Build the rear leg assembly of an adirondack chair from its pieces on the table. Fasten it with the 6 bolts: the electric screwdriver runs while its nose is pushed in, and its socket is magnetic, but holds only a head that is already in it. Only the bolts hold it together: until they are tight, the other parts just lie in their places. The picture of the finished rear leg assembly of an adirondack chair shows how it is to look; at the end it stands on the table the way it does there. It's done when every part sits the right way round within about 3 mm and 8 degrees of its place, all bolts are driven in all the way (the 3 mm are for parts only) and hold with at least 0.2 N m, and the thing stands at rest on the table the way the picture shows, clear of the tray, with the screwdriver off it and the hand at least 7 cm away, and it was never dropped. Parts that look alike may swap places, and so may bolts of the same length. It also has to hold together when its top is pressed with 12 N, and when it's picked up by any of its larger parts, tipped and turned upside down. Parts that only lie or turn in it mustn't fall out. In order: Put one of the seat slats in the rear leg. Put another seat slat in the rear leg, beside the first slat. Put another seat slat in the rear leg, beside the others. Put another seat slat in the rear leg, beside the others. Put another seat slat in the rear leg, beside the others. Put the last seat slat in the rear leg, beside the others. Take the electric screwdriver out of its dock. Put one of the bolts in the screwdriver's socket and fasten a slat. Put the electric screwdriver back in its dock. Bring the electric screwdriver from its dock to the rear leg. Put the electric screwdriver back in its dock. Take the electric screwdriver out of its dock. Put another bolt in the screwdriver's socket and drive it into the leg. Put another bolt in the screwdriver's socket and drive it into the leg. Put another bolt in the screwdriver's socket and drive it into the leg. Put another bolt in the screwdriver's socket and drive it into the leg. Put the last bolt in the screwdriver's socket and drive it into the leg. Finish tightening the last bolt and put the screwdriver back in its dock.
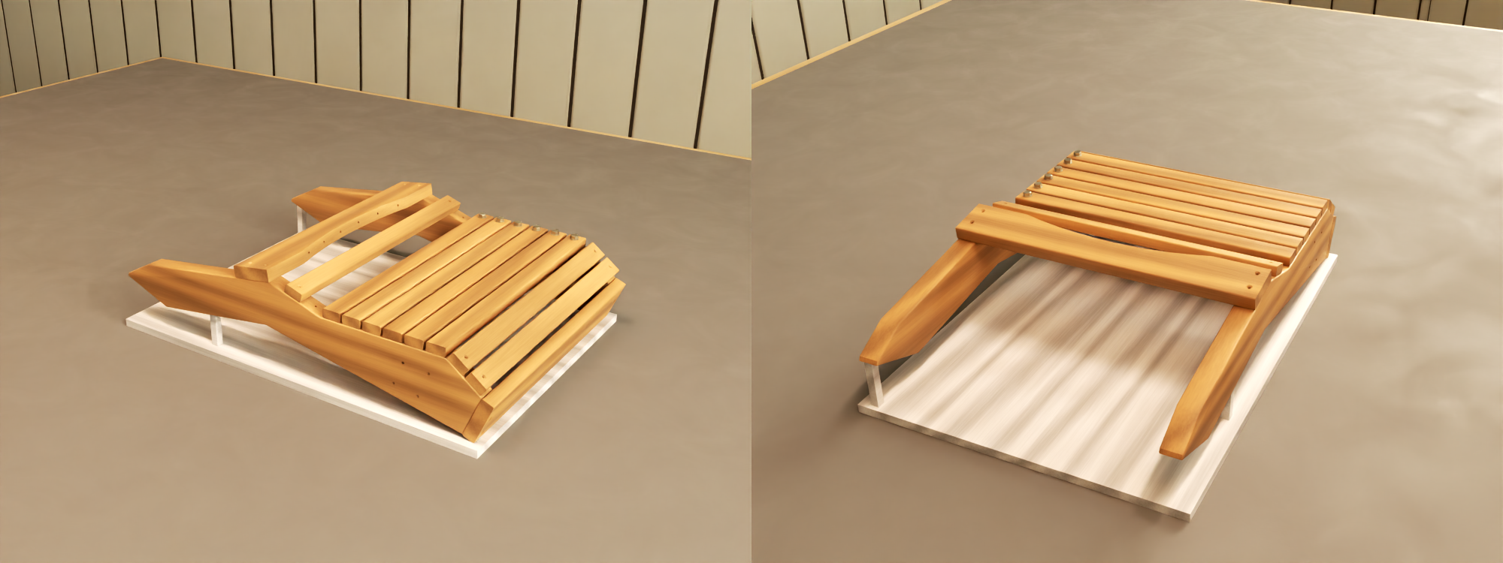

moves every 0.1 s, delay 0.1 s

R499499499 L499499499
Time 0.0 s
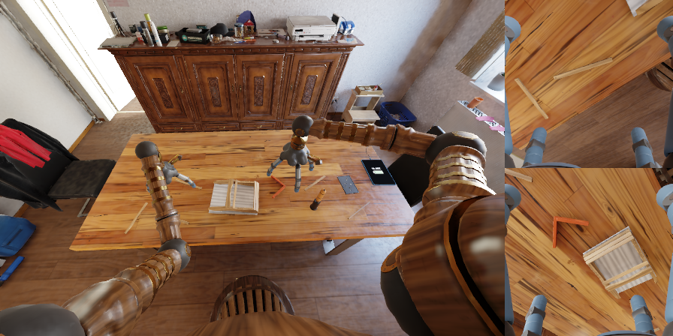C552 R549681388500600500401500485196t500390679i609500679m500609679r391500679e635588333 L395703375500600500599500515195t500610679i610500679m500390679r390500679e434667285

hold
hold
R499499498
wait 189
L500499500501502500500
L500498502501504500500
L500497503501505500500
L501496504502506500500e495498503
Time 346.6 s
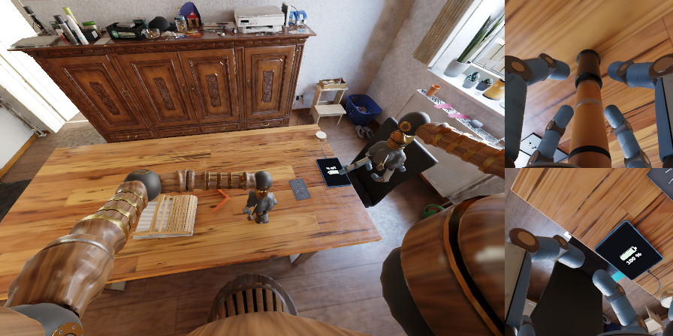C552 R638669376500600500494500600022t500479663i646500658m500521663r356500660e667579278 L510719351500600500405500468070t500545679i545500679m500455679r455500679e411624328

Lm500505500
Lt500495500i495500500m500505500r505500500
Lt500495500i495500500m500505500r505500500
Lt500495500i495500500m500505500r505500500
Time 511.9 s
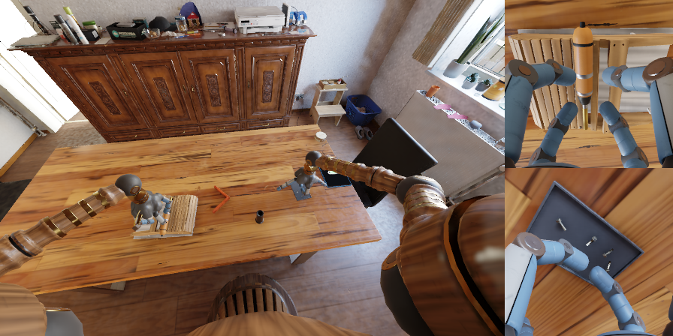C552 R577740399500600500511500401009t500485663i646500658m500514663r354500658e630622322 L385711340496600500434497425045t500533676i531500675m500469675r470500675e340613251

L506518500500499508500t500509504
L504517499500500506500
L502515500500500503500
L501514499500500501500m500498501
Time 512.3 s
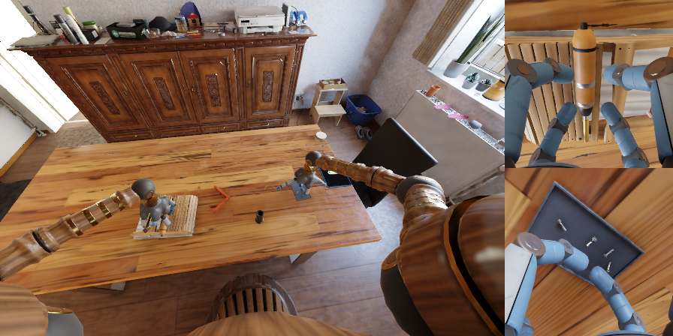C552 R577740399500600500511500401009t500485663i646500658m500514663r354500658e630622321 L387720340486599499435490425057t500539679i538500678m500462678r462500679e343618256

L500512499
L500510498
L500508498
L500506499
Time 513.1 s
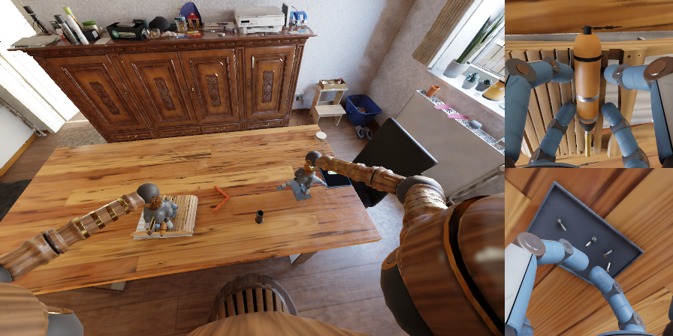C552 R577740399500600500511500401009t500485663i646500658m500514663r354500658e630622322 L387726340485599500435490425059t500539679i539500679m500461679r461501678e345621257

Lr499499501
Lt500496500i497500500m500504500r503499501
Lt500495500i496500500m500505500r504499501
Lt500495500i495500500m500505500
Lt500499500i495500500m500506500r505499500
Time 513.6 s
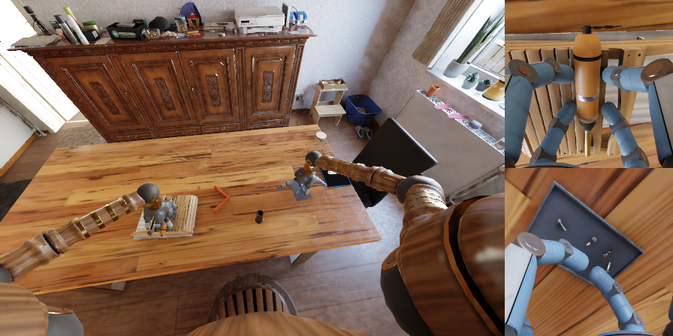C552 R577740399500600500511500401009t500485663i646500658m500514663r354500658e630622322 L387726340485599500435490425053t500536679i537500679m500464679r463500679e345621257

Li500501500m500500499r505500500
Lt500500499i501500500m500500499r505500500
Lr505500500
Lr505500500
Lt500498499i496500499m500503499r502500499
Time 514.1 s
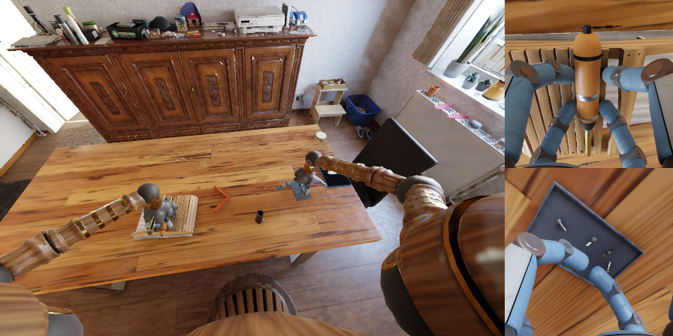C552 R577740399500600500511500401009t500485663i646500658m500514663r354500658e630622322 L387726341485599500435490425052t500536679i536500679m500464679r468500679e345621258

Lt500492497i487500495m500512495r511500495
L501499498t500486495i479500491m499520491r519500491
L500501498t500486494i478501489m499522490r522500489e500498505
Li481502491m498519491r520498490
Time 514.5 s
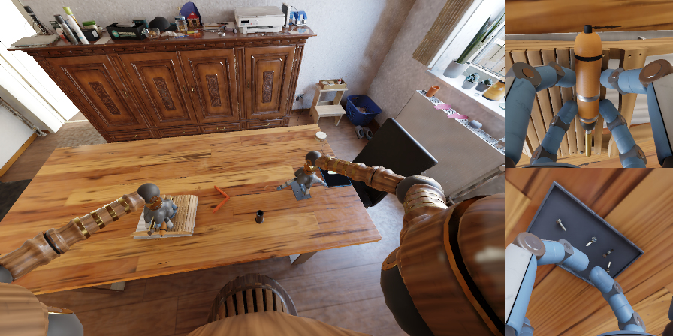C552 R577740399500600500511500401009t500485663i646500658m500514663r354500658e630622322 L387726340485599499435490425042t500531677i531498677m502469677r471502678e345621257

Lr518496491
Li483503492m497517492r518495491
Li483504492
hold
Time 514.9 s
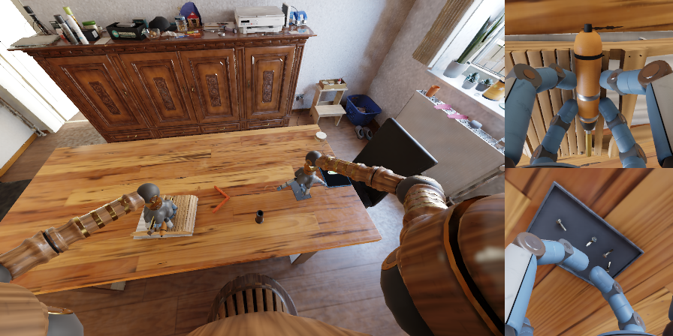C552 R577740399500600500511500401009t500485663i646500658m500514663r354500658e630622322 L387726340486599499435490425040t500530677i530498677m502470676r473503677e345620258

L499499499r518494491
L499496499i483505492
L500492499m496517492
L500487499r518493491
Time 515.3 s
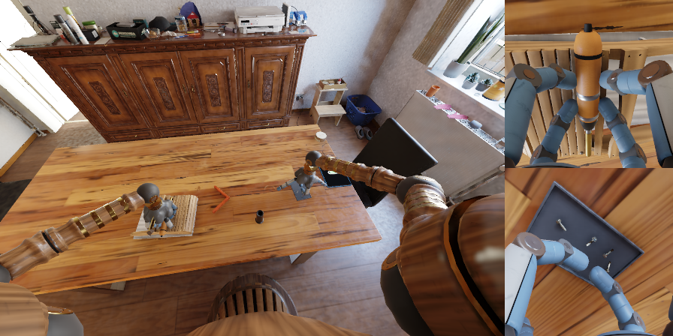C552 R577740399500600500511500401009t500485663i646500658m500514663r354500658e630622322 L387726340486599499435490425040t500530677i530498677m502470676r473503677e345620258

L500483499i483506492
L500481499
L500480499m495517492
L500481500r518492490
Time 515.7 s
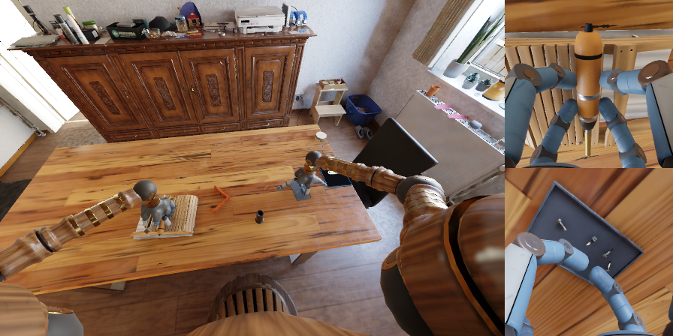C552 R577740399500600500511500401009t500485663i646500658m500514663r354500658e630622322 L387720340486599499435490425040t500530677i530498677m502471676r473503677e343618257

L500483500i483506492
L500487499i483507492
L500490498m494517492r518492490
L500494499
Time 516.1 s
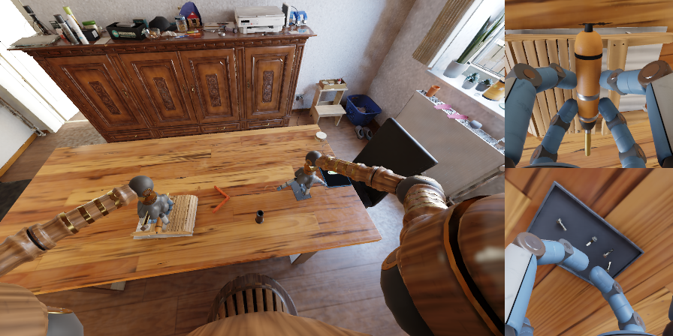C552 R577740399500600500511500401009t500485663i646500658m500514663r354500658e630622322 L387713340486599499435490425040t500530677i530498677m502470677r473502677e341615257

L501497499r518491490
hold
Li483508492
Lr518491490
Lm493517492
Lr518490490
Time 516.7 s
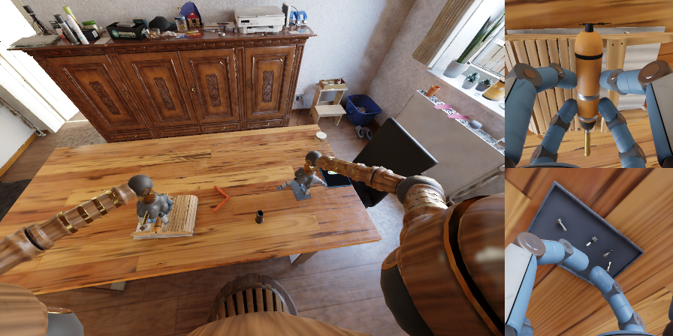C552 R577740399500600500511500401009t500485663i646500658m500514663r354500658e630622322 L387712340486599499435490425040t500530677i530499677m502470677r473502677e341614257

hold
hold
Li483509492
Lm492517491r518490490
Lt500489494
Lr518489490
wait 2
Lm491517492
Li483510492
hold
Lm491518491r518489490
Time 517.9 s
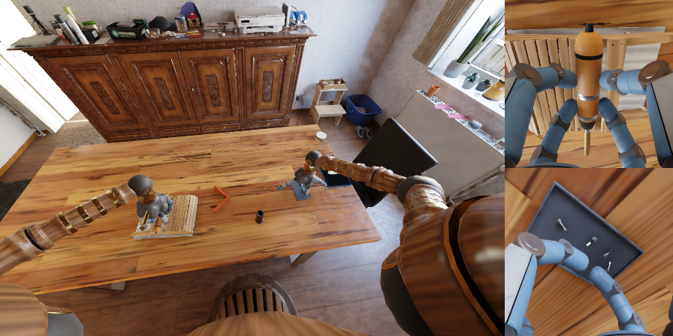C552 R577740399500600500511500401009t500485663i646500658m500514663r354500658e630622322 L387712340486599499435490425040t500530676i530499677m502470677r473502677e341614257

hold
Lm490518491r518488490
hold
hold
Li483511492
hold
hold
Lm489518491
Lr518487490
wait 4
Lt501489495m488518491
Lt501489495i484512492
Lt501489495
hold
Lt501489494
Lt501489494
Lt501489494
Lt501489494m487518490
